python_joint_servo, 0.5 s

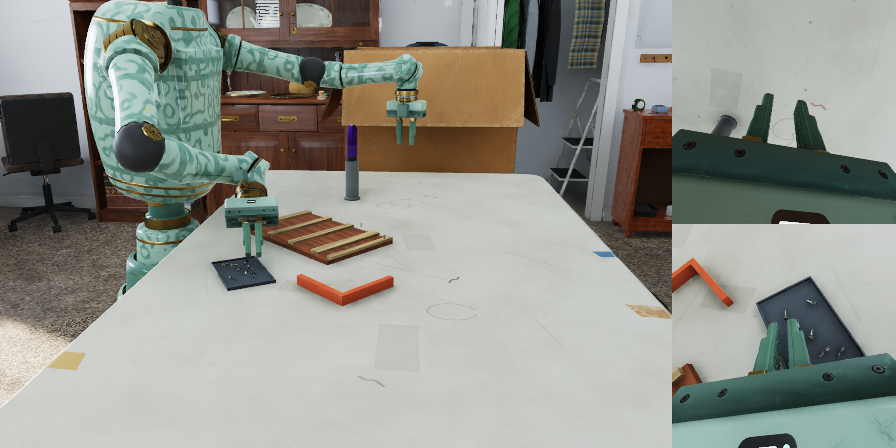R joints 38 56 -74 118 73 -152 19, 360 -407 43, 20 -76 -61, -97 -26 0, 10. L joints 79 19 -48 38 90 -117 -56, 651 298 152, 0 0 -100, 97 -26 0, 26. Torso joints 315. Base. Camera 682 -1514 458, -13 94 -30, 99 13 -1
right.servo_j([0.661, 0.969, -1.289, 2.054, 1.272, -2.655, 0.327])
right.gripper.move(0.010)
left.servo_j([1.372, 0.337, -0.836, 0.661, 1.570, -2.037, -0.981])
left.gripper.move(0.026)
torso.move(0.315)
base.move(0.000, 0.000, 0.000)

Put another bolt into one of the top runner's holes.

right.servo_j([0.675, 0.989, -1.308, 2.019, 1.187, -2.534, 0.235])
left.servo_j([1.373, 0.336, -0.837, 0.659, 1.569, -2.037, -0.982])
